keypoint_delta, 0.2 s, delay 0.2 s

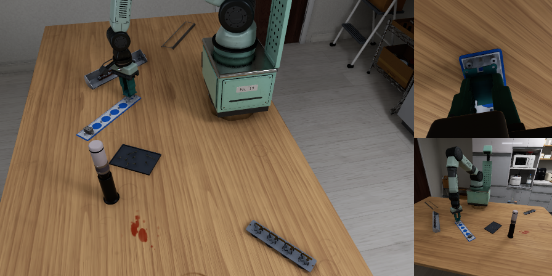R -299 812 1106, 3 100 -1, 85 -3 -52, 24. Camera 859, 1 70 72, 100 -2 0

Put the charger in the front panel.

R501508499509499495491500507
